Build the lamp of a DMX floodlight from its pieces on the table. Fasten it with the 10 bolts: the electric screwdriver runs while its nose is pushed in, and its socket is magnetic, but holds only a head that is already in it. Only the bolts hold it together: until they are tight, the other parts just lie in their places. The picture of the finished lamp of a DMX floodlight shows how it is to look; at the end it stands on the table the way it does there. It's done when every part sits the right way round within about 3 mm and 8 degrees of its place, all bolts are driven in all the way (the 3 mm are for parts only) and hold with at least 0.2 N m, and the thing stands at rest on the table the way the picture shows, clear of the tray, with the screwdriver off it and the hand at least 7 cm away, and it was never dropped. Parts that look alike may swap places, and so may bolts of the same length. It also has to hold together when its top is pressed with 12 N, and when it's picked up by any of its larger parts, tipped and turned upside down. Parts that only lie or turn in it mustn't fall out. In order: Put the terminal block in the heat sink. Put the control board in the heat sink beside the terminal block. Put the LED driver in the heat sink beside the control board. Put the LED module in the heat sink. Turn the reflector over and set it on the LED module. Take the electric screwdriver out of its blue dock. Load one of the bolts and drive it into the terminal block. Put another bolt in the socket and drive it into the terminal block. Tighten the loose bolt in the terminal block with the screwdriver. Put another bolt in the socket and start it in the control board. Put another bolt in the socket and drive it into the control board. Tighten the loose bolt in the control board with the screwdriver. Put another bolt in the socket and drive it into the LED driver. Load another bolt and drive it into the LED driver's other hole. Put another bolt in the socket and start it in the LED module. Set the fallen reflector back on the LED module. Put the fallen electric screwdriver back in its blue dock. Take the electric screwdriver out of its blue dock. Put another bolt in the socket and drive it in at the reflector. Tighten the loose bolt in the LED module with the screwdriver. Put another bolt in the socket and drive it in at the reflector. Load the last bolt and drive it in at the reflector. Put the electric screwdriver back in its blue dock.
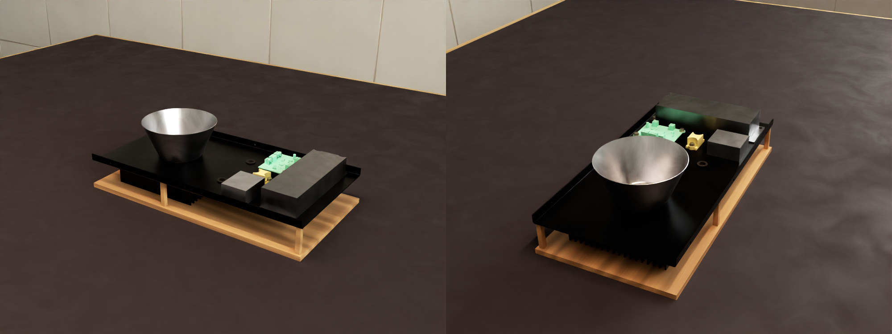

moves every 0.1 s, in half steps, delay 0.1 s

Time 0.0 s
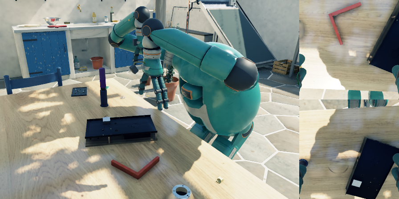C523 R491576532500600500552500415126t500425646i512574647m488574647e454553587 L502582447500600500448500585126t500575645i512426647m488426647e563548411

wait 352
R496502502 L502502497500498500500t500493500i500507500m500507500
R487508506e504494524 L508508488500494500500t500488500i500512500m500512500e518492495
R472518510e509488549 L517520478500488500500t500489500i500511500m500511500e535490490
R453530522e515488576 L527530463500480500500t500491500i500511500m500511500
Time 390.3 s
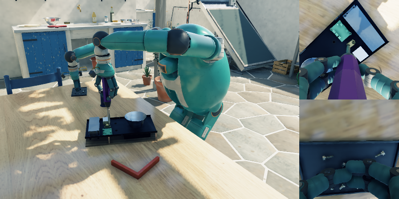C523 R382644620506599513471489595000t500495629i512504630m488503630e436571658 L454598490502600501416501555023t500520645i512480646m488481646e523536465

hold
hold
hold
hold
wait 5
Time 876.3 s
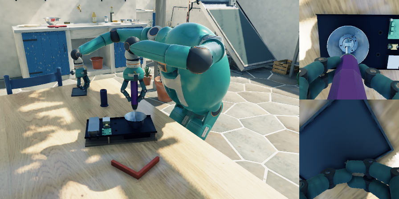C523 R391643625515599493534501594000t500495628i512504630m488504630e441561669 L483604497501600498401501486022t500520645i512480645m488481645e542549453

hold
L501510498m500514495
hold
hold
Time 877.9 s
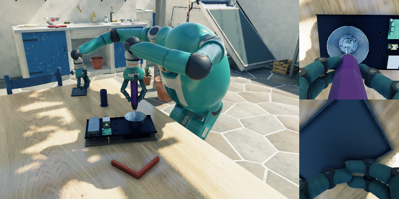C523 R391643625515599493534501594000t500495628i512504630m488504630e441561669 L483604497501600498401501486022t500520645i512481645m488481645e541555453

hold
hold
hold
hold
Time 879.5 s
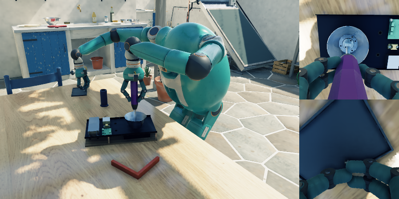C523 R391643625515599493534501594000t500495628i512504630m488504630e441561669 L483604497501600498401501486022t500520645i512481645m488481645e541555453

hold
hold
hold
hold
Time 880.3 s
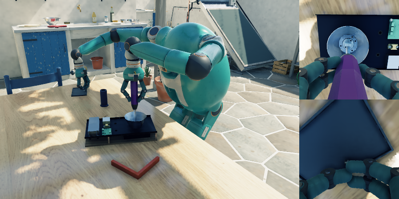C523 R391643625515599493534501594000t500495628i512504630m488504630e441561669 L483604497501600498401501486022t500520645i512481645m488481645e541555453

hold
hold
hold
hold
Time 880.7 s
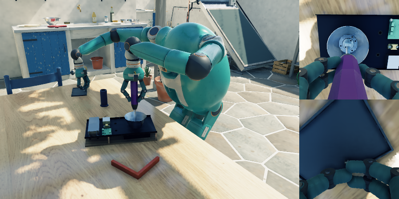C523 R391643625515599493534501594000t500495628i512504630m488504630e441561669 L483604497501600498401501486022t500520645i512481645m488481645e541555453

hold
L502504501
L502494501
L501482498
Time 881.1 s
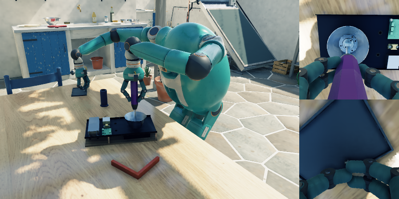C523 R391643625515599493534501594000t500495628i512504630m488504630e441561669 L483604497501600498401501486022t500520645i512481645m488481645e541555453

L501474498
L502470489
L507482471499500502500
L510496463499500504500i500514496
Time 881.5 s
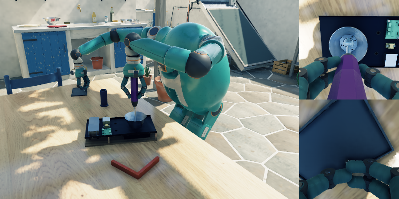C523 R391643625515599493534501594000t500495628i512504630m488504630e441561669 L483599496501600498401501486022t500520645i512480645m488481645e542552453

L508506474
L504508486
Lt500483493m500513496
Li500513495
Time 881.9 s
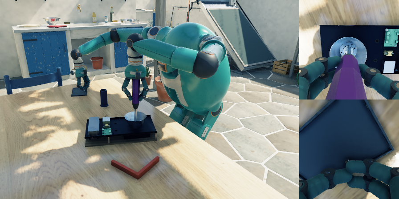C523 R391643625515599493534501594000t500495628i512504630m488504630e441561669 L485600491499600498401499486022t500520645i512480646m488481645e547552451

L500500500
Lt500484494
Lm500512496
Li500512496
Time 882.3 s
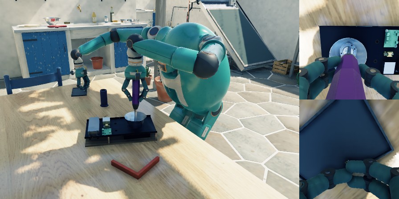C523 R391643625515599493534501594000t500495628i512504630m488504630e441561669 L485600490499600498401499486022t500520645i512480646m488481646e547552451

hold
hold
Lt500485494
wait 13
L502500501
L502504501
L502510501
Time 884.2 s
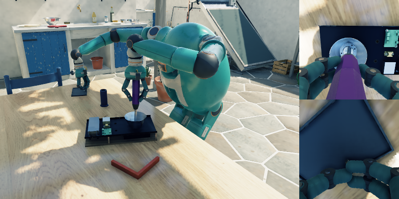C523 R391643625515599493534501594000t500495628i512504630m488504630e441561669 L485601490499600498401499486023t500520645i512480646m488481646e547552451

L502510501
L502512501
hold
hold
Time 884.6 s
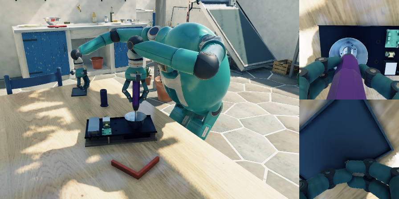C523 R391643625515599493534501594000t500495628i512504630m488504630e441561669 L485602490499600498401498486022t500520645i512480646m488481646e548553450

L501506498
L501508498
Lt500484494i500512496
L500508500m500512496
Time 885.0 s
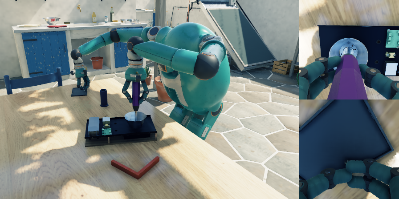C523 R391643625515599493534501594000t500495628i512504630m488504630e441561669 L485603490499600498401499486022t500520645i512481646m488481645e548553450

hold
hold
L501508498
hold
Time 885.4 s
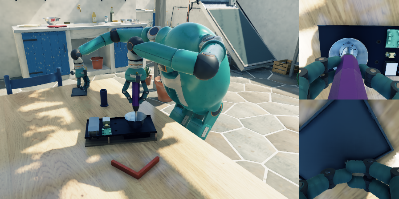C523 R391643625515599493534501594000t500495628i512504630m488504630e441561669 L485603490499600498401498486022t500520645i512481646m488481645e548554450

L501508498
hold
L501510498
hold
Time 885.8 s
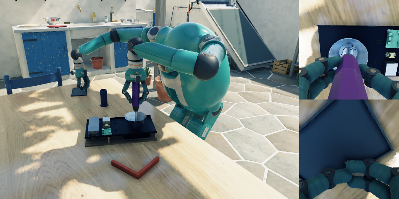C523 R391643625515599493534501594000t500495628i512504630m488504630e441561669 L485603490499600498401498486022t500520645i512481646m488481645e548554450

hold
hold
L502508501i500513495
hold
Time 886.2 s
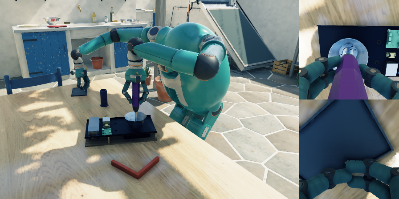C523 R391643625515599493534501594000t500495628i512504630m488504630e441561669 L485603490499600498401498486022t500520645i512481646m488481645e548554450

L501510498
L501510498t500483494
Lm500513496
hold
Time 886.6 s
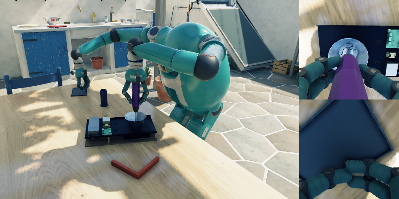C523 R391643625515599493534501594000t500495628i512504630m488504630e441561669 L485604490499600498401498486022t500520645i512481645m488481645e548554450

hold
Lt500483493
Le495548504
hold
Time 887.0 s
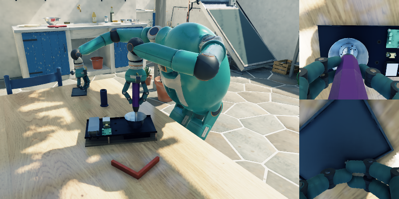C523 R391643625515599493534501594000t500495628i512504630m488504630e441561669 L485604490498600498401498486022t500520645i512481645m488481645e548554450

L501512498m500512496
hold
Lt500482493m500513496
hold
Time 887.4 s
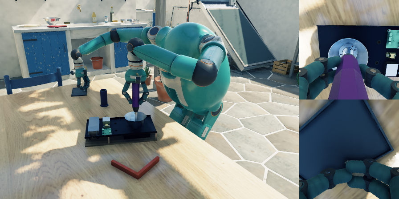C523 R391643625515599493534501594000t500495628i512504630m488504630e441561669 L485604490499600498401498486022t500520645i512481645m488481645e547560451

hold
L503510499
hold
hold
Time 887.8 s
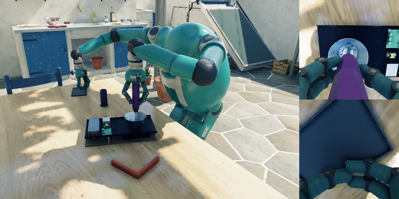C523 R391643625515599493534501594000t500495628i512504630m488504630e441561669 L485604490498600498401498486022t500520645i512481645m488481645e547560451

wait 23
Li500513496
hold
hold
hold
hold
hold
hold
hold
hold
hold
hold
hold
hold
hold
hold
hold
L501508498
L501502498
L501496498e498490499
L500488500
L502484501e501478498
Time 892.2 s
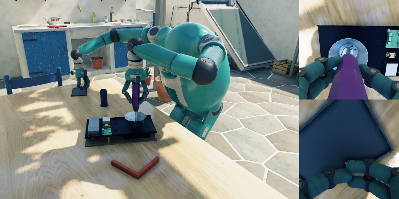C523 R391643625515599493534501594000t500495628i512504630m488504630e441561669 L485603490499600498401498486022t500520645i512481645m488481645e547559451

L500480500t500483493
L501482498
Lt500484494
L500496500i500513496
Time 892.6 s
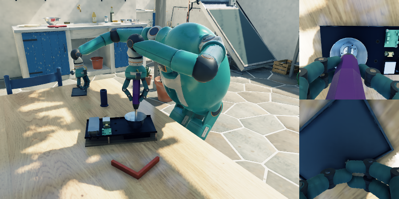C523 R391643625515599493534501594000t500495628i512504630m488504630e441561669 L485600490499600498401499486023t500520645i512480646m488481646e547556451

Lm500513495
hold
Lt500485494i500512496m500512496
hold
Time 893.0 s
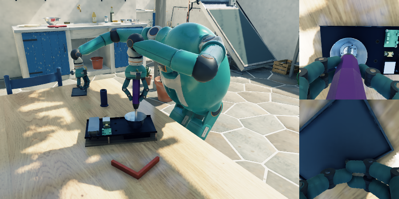C523 R391643625515599493534501594000t500495628i512504630m488504630e441561669 L485600490499600498401499486023t500520645i512480646m488481646e547555451

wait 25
R500496500500498500500t500501499i500499499m500499499
R500488500500494500500t500497500i500503500m500503500
R501484498497482501500t500492501i500508501m500508501
R501486498494464501500t500491502i500509501m500509501
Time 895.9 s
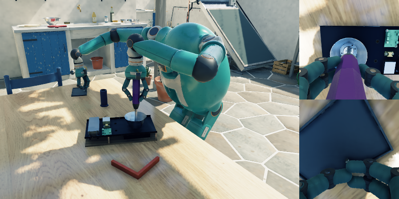C523 R391642625515599493532501595000t500494628i512505630m488505630e441560669 L485600490499600498401499486023t500520645i512480646m488481646e547555451

R501492498493450503500 Lt500485495
R501496498492444505500
R502498497491440503500t500499500e500494500
R501496498491438503500
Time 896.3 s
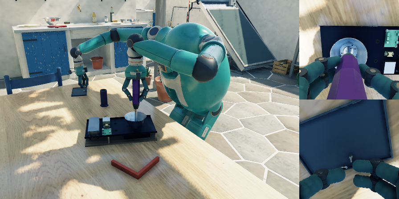C523 R392640625516599494500507600010t500486630i512513631m488513631e441560670 L485600490499600498401499486023t500520645i512480646m488481646e547555451

R499496497491440503500 Lt500486494i500511496m500511496
R499496497491440503500 Lt500486495
R501500498491440503500 Lt500487495
R501500498491438503500
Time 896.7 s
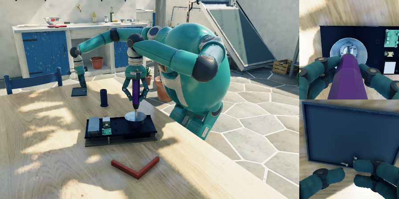C523 R391639624516599494461512591011t500486630i512514631m488514631e441560669 L485600490499600498401499486023t500520645i512480646m488481646e547556451

R502498497491438503500
R501498496492440505500
R499500497492440505500
R499500497491440503500
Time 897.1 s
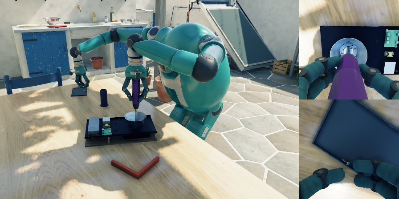C523 R392639624516599494425516564011t500486629i512514631m488514631e441561669 L485600490499600498401499486023t500520645i512480646m488481646e547556451

R501498498491440503500
R501498498491440503500e499496497
R501500498491440503500
R499500497491438503500
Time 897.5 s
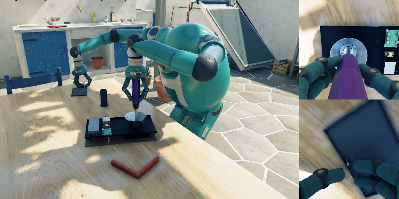C523 R392639623516599494403517519011t500486630i512514631m488514631e441561669 L485600490499600498401499486023t500520645i512480646m488481646e547555451

R501502498492438502500
R499498497492440502500
R501500496491440503500
R502500497489440502500
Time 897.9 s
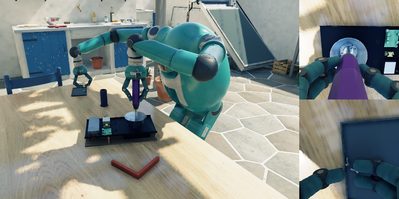C523 R392639622517598495405515473011t500486630i512514631m488514631e441562668 L485600490499600498401499486023t500520645i512480646m488481646e547555451

R501500498489440502500
R501500498491440503500
R499498497491440503500e497496498
R501498496492440502500
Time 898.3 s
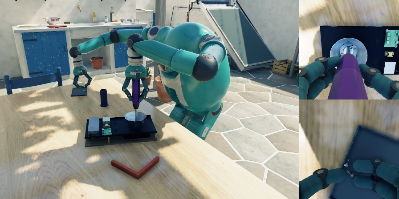C523 R392639622517598495422510438011t500486630i512514631m488514631e441562668 L485600490499600498401499486023t500520645i512480646m488481646e547555451

R499500497492438502500
R499498497489438502500
R501500498489440502500
R501500498491440503500
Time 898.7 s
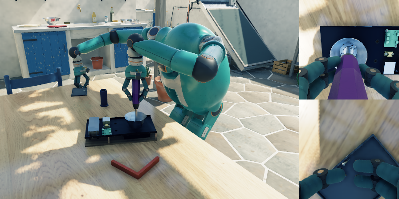C523 R392639621517598495463502407011t500486630i512514631m488514631e440563668 L485600490499600498401499486023t500520645i512480646m488481646e547556451

R501500498491440503500
R501500498492440502500
R501502498490440501500
R501502496489438502500e498498496
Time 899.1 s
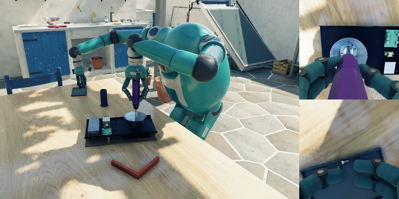C523 R392639621517598496506495400011t500486630i512514631m488514631e440563667 L485600490499600498401499486023t500520645i512480646m488481646e547556451

R501500496489438502500
R499498497491440503500
R501502498492440502500
R501502498490440501500
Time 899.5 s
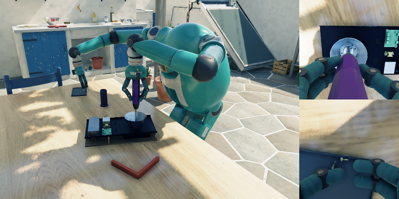C523 R392639620518598496544488411011t500486630i512514631m488514631e440563667 L485600490499600498401499486023t500520645i512480646m488481646e547556451

R501500498490440501500
R499500497489440502500
R501500496489438502500
R501502496489440502500
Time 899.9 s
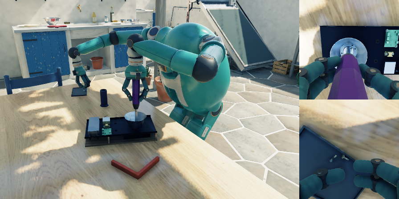C523 R393639619518598497582483445011t500486630i512514631m488514631e440565666 L485600490499600498401499486023t500520645i512480646m488481646e547556451

R501502498489440502500
R501502498492440502500e498496496
R499502497492442502500
R499502497490446501500
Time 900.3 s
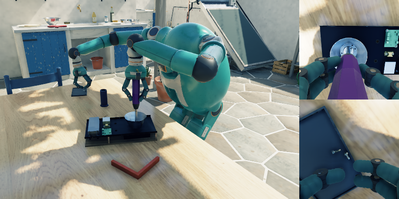C523 R393639619518598497597481482011t500486630i512514631m488514631e439565666 L485600490499600498401499486023t500520645i512480646m488481646e547556451

R501506498492456502500
R501508498494470501500
R500506500497484501500
hold
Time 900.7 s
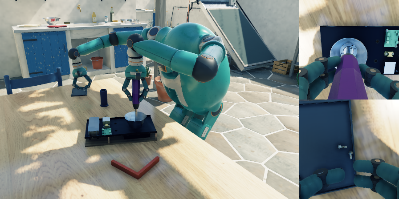C523 R393640618518598498597483518011t500486630i512514631m488514631e439566665 L485600490499600498401499486023t500520645i512480646m488481646e547556451

R500500500
R500500500500500500500
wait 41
Li500510497
hold
hold
hold
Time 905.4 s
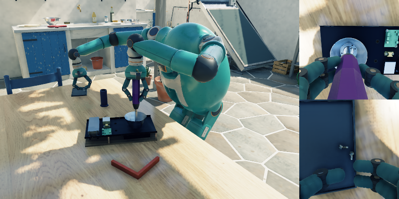C523 R393641618518598498596483523011t500486630i512514631m488514631e439566665 L485600490499600498401499486023t500520645i512480646m488481646e547556451

hold
hold
Lm500510497
hold
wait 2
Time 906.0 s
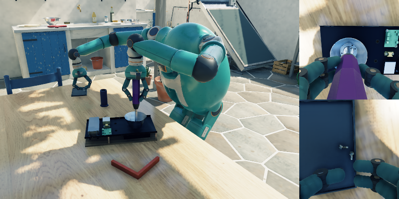C523 R393641618518598498596483523011t500486630i512514631m488514631e439566665 L485600490499600498401499486023t500520645i512480646m488481646e547556451

hold
hold
Lm500510496
hold
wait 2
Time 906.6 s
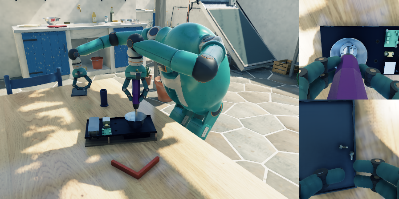C523 R393641618518598498596483523011t500486630i512514631m488514631e439566665 L485600490499600498401499486023t500520645i512480646m488481646e547556451

Li500511496m500511496
hold
hold
Lt500486494
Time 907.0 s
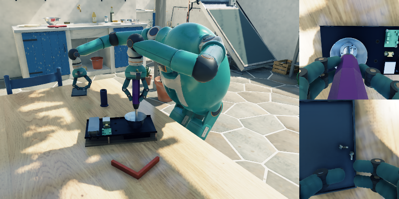C523 R393641618518598498596483523011t500486630i512514631m488514631e439566665 L485600490499600498401499486023t500520645i512480646m488481646e547556451

hold
hold
Lt500485494i500512496
Lm500512496
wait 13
R500498500500502500500t500501500i500499500m500499500
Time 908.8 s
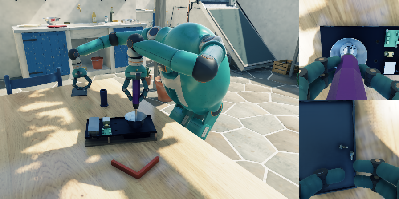C523 R393641618518598498596483523011t500486630i512514631m488514631e439566665 L485600490499600498401499486023t500520645i512480646m488481646e547556451

R500496500502510501500t500503499i500498499m500498499
R502494501504520501500t500505497i500496498m500496498
R502496501506534499500t500506497i500496498m500496498
R501496503508548498500t500504498
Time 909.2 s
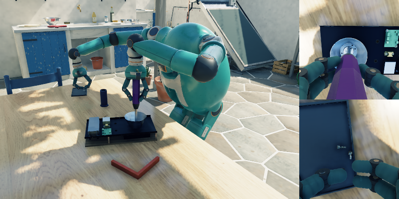C523 R393640619518598498598482512005t500489628i512511629m488511629e439566665 L485600490499600498401499486023t500520645i512480646m488481646e547556451

R501498503510558499500t500497502i500501501m500501501
R501498503512560500500i500502502m500502502
R501498503513560499500
R499498502511562498500e498492499
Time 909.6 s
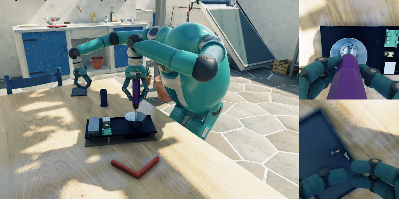C523 R393640619517598498594483470006t500488629i512511630m488511630e440565666 L485600490499600498401499486023t500520645i512480646m488481646e547556451

R499498502510562499500
R499498504512562500500
R499498504512562500500
R501500503510560499500
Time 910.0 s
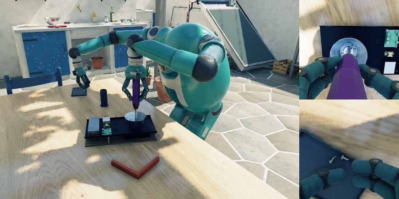C523 R393639620517599499570487430007t500487629i512511631m488511631e439564666 L485600490499600498401499486023t500520645i512480646m488481646e547556451

R501500503510560499500
R501500503510562499500
R501498503510562499500
R501498503510562499500
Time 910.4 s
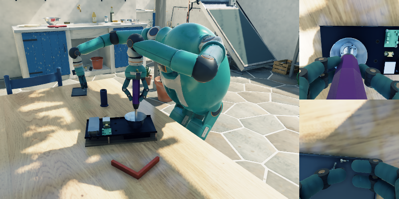C523 R393639620517599498532493406007t500487629i512511631m488511631e440564667 L485600490499600498401499486023t500520645i512480646m488481646e547556451

R501500503510562499500e500490500
R501500503512562500500
R499498504512560500500
R501502503510560499500
